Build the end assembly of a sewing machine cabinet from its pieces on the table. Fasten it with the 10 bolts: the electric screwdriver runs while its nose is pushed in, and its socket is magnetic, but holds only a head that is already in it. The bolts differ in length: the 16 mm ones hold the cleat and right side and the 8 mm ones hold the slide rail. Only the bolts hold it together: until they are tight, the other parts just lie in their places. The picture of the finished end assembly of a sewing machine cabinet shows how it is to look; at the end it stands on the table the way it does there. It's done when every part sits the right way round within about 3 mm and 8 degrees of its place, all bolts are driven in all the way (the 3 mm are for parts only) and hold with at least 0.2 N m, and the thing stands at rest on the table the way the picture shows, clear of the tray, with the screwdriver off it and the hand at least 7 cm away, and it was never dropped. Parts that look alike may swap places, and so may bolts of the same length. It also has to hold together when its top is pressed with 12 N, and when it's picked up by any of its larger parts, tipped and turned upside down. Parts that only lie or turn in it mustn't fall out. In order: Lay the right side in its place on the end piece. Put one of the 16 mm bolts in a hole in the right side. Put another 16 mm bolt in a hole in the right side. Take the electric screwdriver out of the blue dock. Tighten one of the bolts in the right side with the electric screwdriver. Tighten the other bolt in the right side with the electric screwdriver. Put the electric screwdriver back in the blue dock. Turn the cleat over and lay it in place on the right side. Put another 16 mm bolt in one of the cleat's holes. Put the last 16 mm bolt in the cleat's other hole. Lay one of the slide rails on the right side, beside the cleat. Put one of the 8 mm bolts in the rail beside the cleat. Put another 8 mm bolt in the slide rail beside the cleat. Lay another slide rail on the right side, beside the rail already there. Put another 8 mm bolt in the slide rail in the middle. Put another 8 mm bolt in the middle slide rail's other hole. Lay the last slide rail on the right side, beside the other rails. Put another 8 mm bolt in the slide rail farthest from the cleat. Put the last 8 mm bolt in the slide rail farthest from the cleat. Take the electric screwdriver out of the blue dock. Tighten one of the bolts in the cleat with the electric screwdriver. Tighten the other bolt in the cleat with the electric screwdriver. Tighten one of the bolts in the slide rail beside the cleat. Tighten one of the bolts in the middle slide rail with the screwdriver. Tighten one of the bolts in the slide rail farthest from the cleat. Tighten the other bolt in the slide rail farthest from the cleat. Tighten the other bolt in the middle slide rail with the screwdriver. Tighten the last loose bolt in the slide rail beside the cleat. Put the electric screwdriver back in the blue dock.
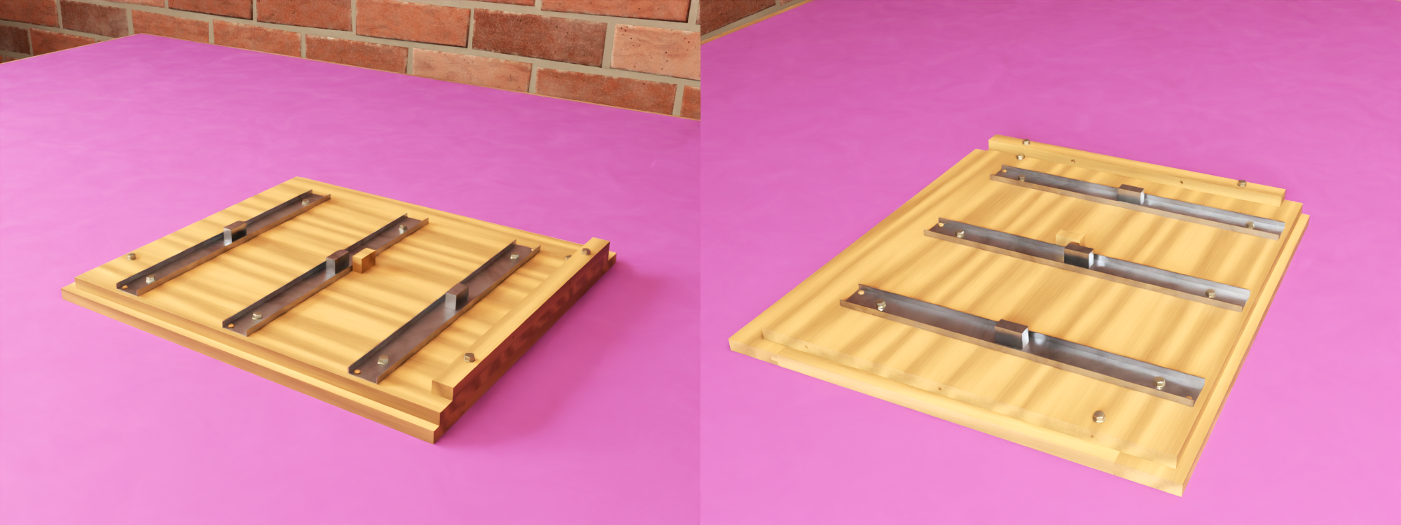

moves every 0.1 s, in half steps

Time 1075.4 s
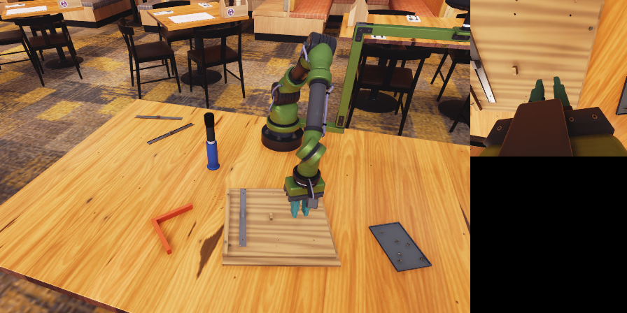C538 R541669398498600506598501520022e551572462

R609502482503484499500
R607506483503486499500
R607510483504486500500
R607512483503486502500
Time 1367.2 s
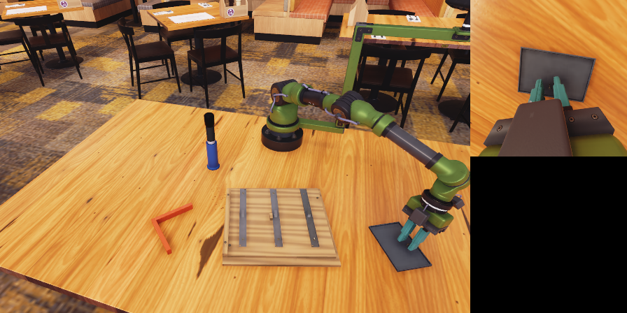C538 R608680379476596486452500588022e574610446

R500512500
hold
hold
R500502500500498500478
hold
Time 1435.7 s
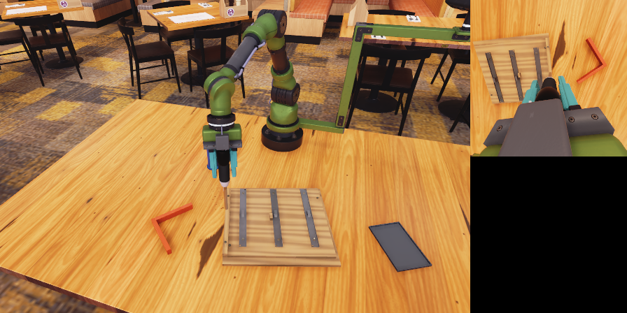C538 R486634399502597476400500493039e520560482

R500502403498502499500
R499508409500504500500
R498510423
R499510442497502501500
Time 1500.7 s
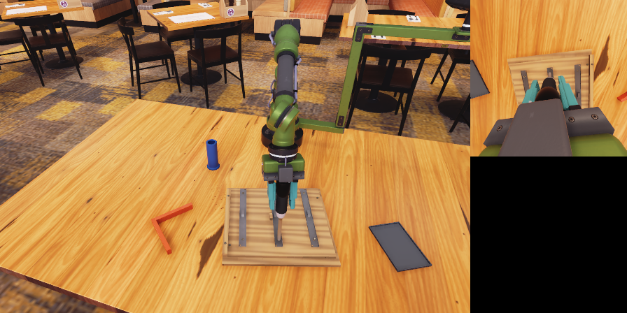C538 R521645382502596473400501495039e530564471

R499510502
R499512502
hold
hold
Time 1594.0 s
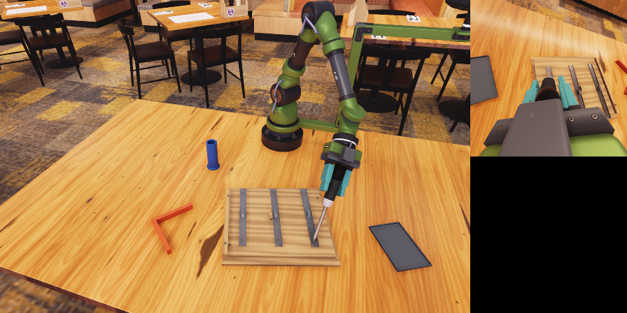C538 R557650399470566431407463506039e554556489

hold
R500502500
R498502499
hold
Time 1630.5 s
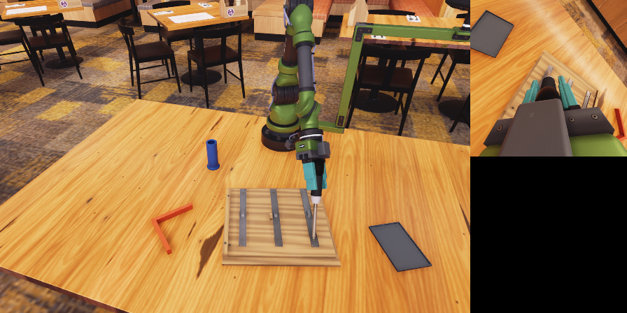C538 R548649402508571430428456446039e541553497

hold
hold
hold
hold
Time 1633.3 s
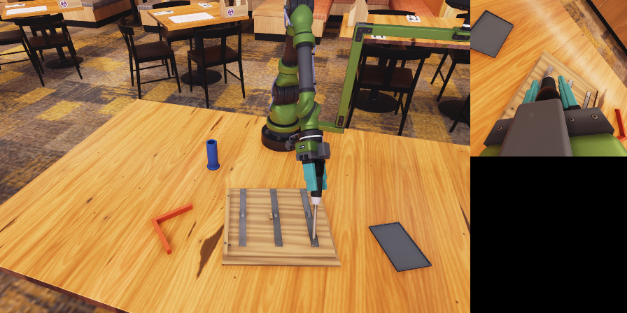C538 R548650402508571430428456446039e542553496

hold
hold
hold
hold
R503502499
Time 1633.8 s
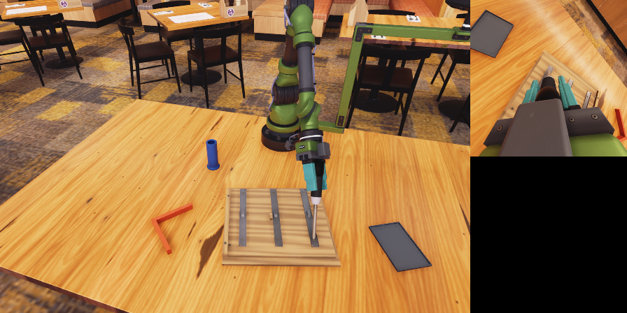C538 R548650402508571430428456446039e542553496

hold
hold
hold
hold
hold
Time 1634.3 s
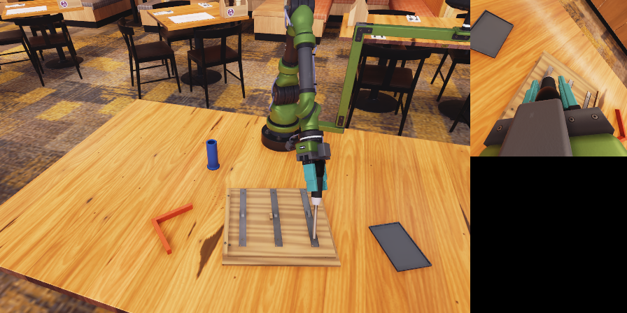C538 R549650402508571430428455446039e542553496

hold
hold
hold
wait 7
R500500500
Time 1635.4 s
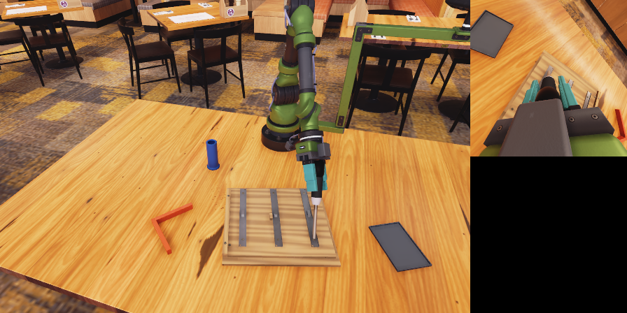C538 R549650402508571430428455446039e542553496

R500502500
R500502500
R500504500
hold
R500506500
hold
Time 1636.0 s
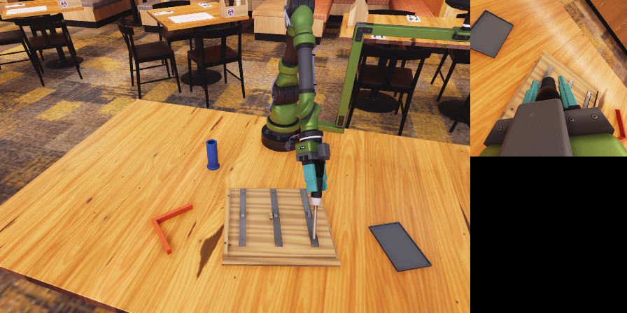C538 R548650402508571430428455447039e542553496

R499506497
hold
R501504498
R500502500
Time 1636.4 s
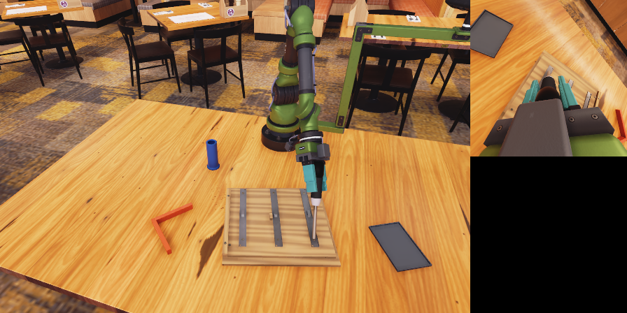C538 R548651402508571430428455447039e542553496

hold
R500502500
hold
hold
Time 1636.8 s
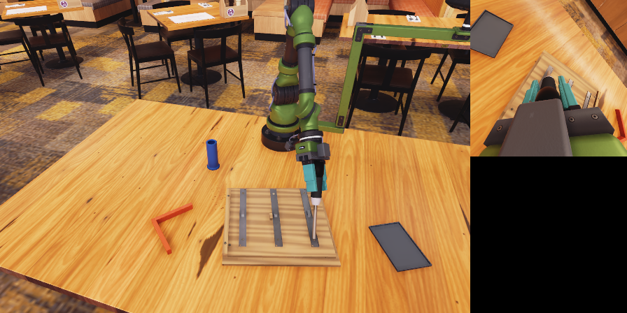C538 R548650402508571430428455446039e542553496

hold
hold
hold
hold
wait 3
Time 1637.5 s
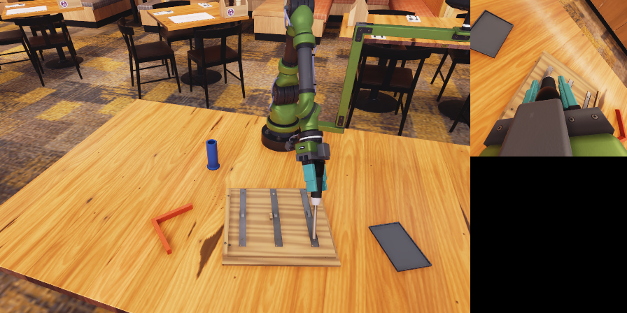C538 R548650402508571430428455446039e542553496

hold
hold
hold
hold
hold
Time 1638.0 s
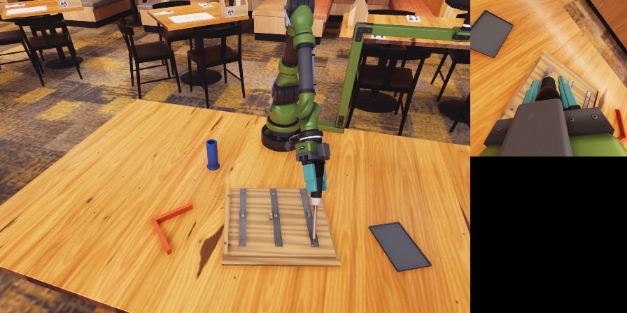C538 R548650402508571430428455446039e542553496

R501502498503498499500
R502500497505498499500
R501498494507500500500
R501498494509500501500
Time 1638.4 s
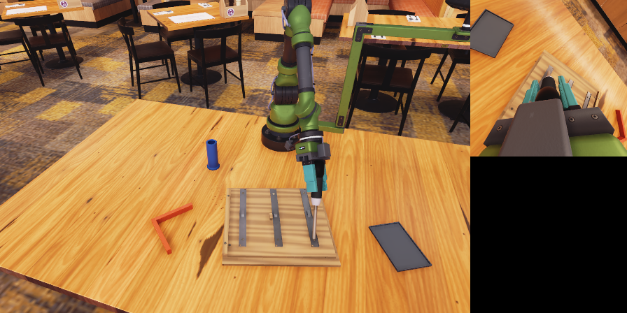C538 R548650401508573433429457444039e540553495

R501500494510500499500
R500496493508500498500
R498494487513500498500e451508486
R498488480519500499500
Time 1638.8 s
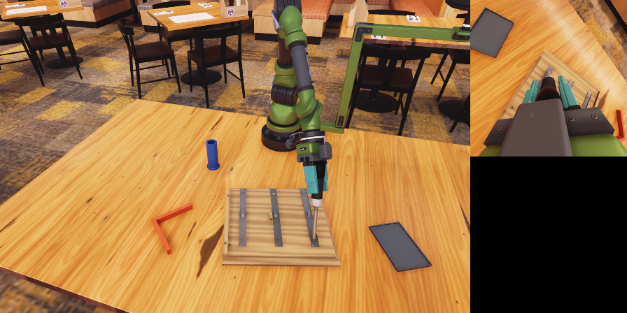C538 R548648398509579439428462441039e532554494

R498486476523500497500
R496488475523500497500
R497488473523500497500
R497488473523500497500
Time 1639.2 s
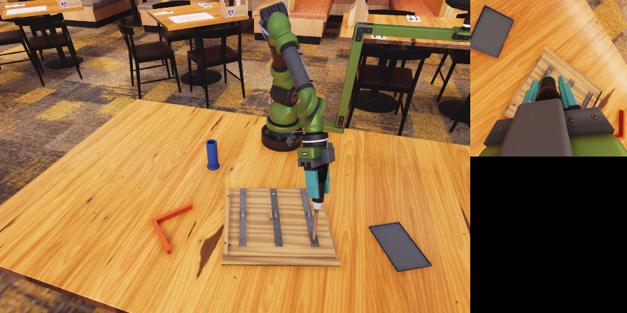C538 R547646393511588454428475436039e522558486

R498490471522500499500
R498492471522500499500
R498494471523500497500
R497494473523500497500
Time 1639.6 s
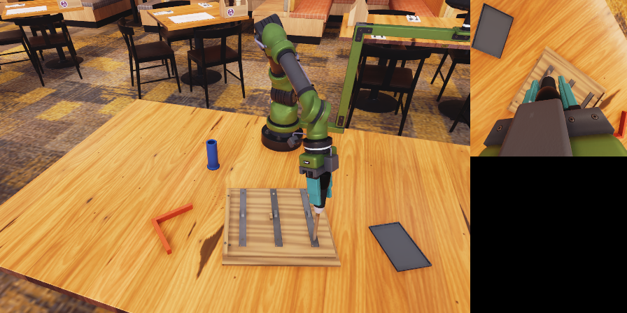C538 R547645387513594470427488432039e518564476

R497496473522500499500
R498498471522500499500
R499498478517502498500
R499498490
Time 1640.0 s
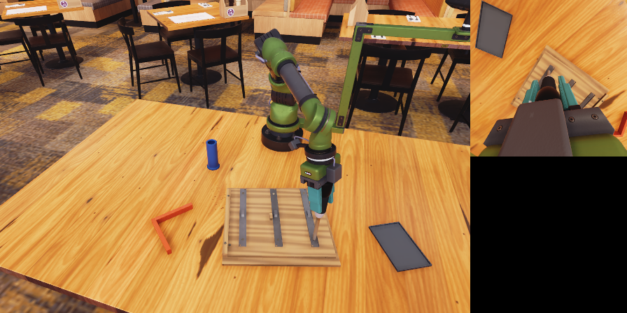C538 R546644382514598483427499432039e518571465

hold
hold
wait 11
R500500500
hold
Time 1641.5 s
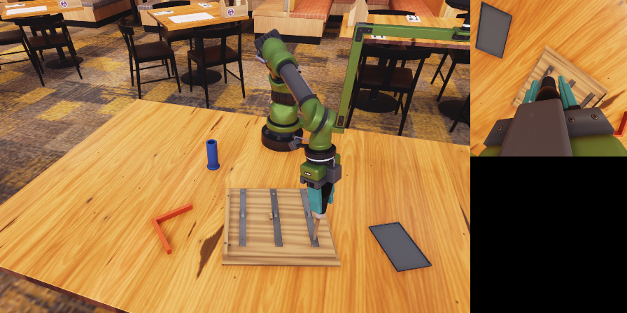C538 R546644382514598483427498432039e518571465

R500502500
hold
R500504500
R500506500
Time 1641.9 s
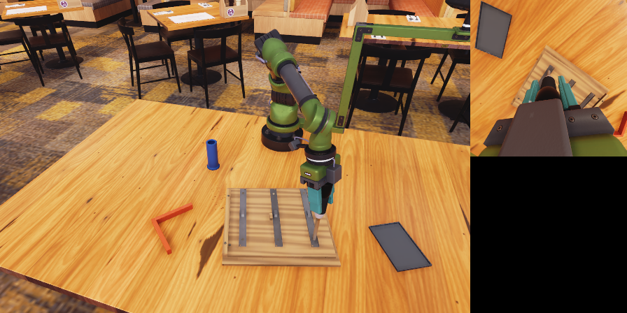C538 R546645382513598483427498432039e518571465

R500508500
R500508500
R500510500
R500512500
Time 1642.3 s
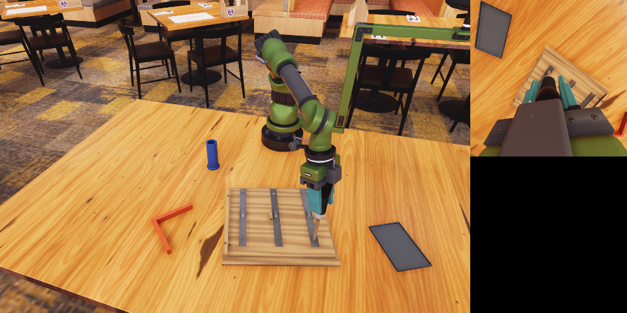C538 R546645382513598483427498432039e518572465

R500512500
hold
hold
R500510500
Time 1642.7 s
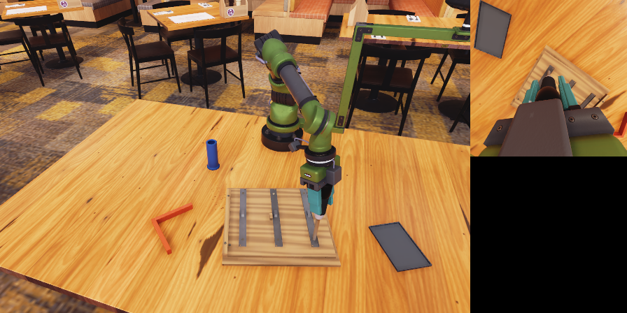C538 R546645382513598483427498432039e518572465

hold
hold
hold
R500510500
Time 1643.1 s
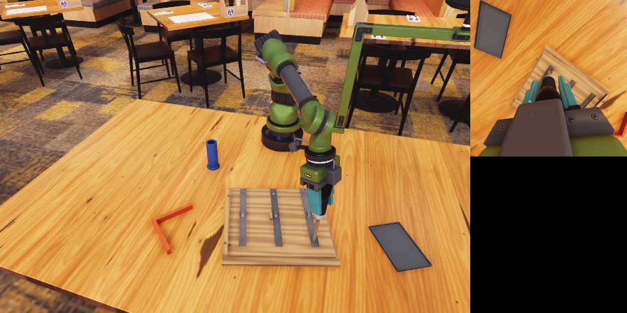C538 R546646382513598483427498432039e518572465

hold
hold
hold
R500510500
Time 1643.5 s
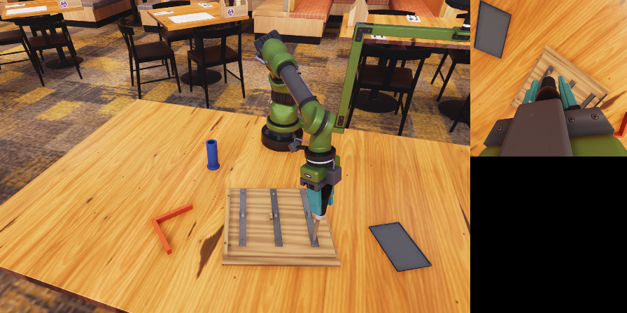C538 R546646382513598483427498432039e518572465

hold
hold
R500510500
hold
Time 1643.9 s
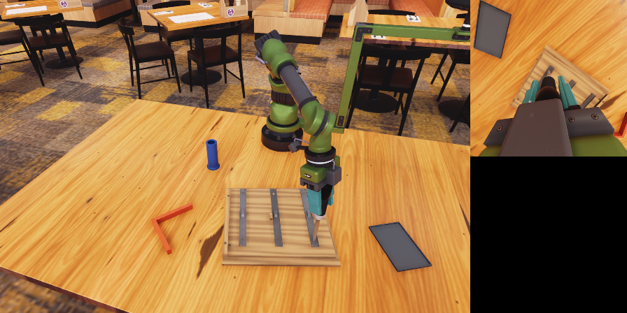C538 R546646382513598483427498432039e518572465

R500510500
hold
R500510500
hold
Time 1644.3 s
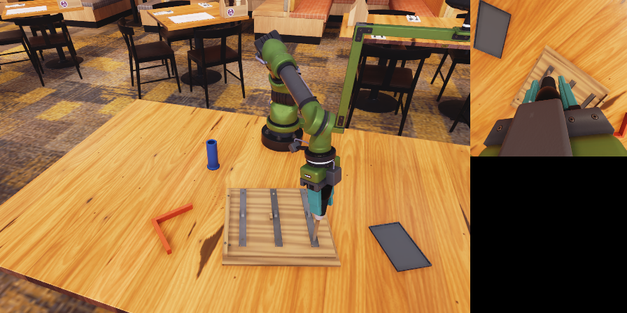C538 R546646382513598483427498432039e518572465

hold
hold
hold
hold
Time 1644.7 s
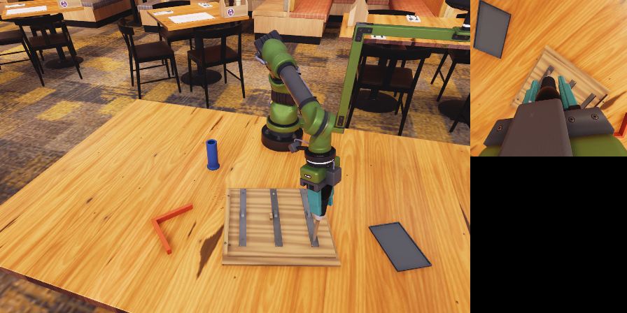C538 R546646382513598483427498432039e518572465

hold
hold
hold
hold
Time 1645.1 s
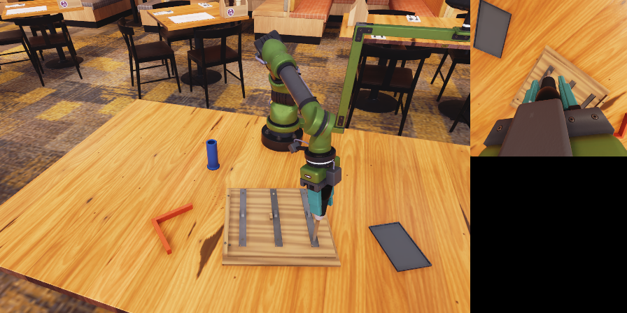C538 R546646382514598483428498431039e518572464

hold
R500508500500500500500
hold
hold
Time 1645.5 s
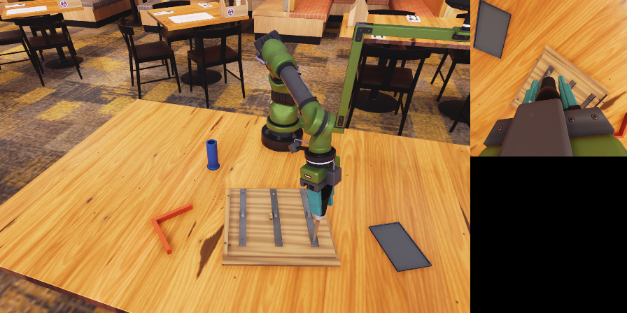C538 R546646382513598483427498432039e518572464

hold
hold
hold
hold
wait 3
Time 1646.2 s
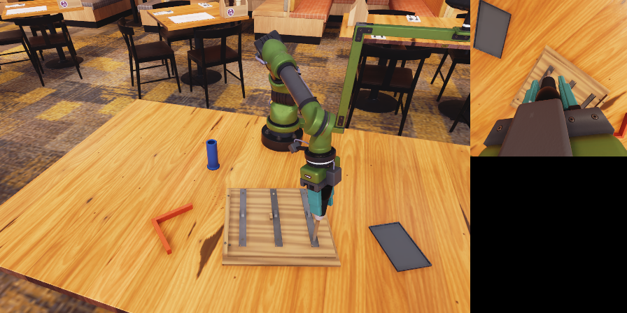C538 R546646382513598483427498432039e518572464

hold
hold
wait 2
R500506500
R500502500
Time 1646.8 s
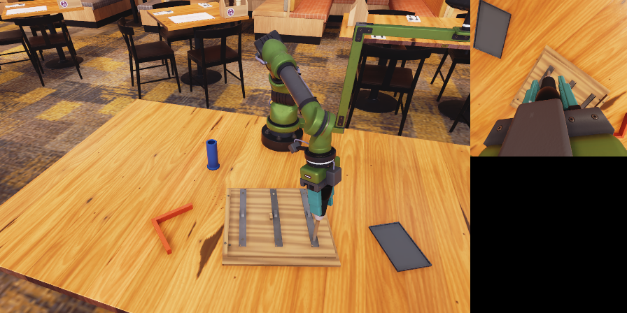C538 R546646382513598483427498432039e518572464

R500498500500496500500
R500496500500490500500
R499496502
R499492502
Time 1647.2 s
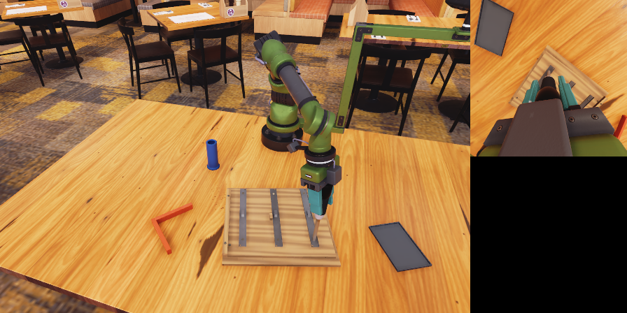C538 R546645382514598484430498428039e518572464

R500490500
hold
hold
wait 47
R500496500
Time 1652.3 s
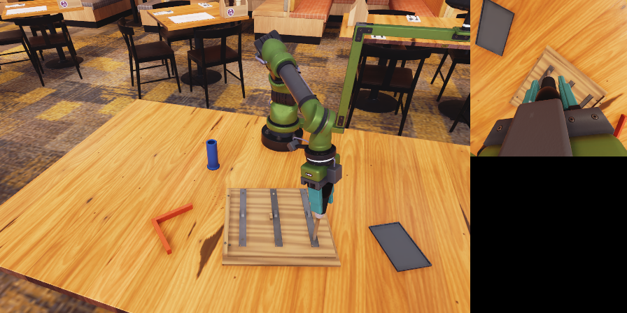C538 R546644382514598484430498428039e518572465

R501492503
R499484509500504500500e494494510
R501480519500508500500
R498476536500516500500
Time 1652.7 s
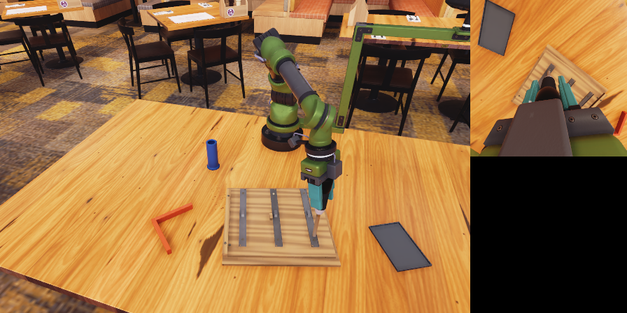C538 R546642384514598483428498430039e517570467

R499474555500526500500
R498478575500536500500
R502484589500542500500
R501490595501546498500
